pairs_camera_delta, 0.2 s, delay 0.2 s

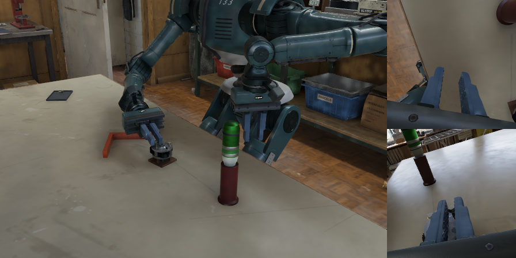R -101 27 1020, 42 54 -73, -90 18 -39, 11. L 147 16 954, 1 92 40, -99 7 -15, 24. Base. Camera 499, 0 -92 -40

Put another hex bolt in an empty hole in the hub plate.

R: position x=+0 y=+2 z=+0 rotation rx=+0.1 ry=+0.0 rz=+0.0 grip=-3 | L: position x=+0 y=+0 z=+0 rotation rx=-0.5 ry=+0.2 rz=-0.2
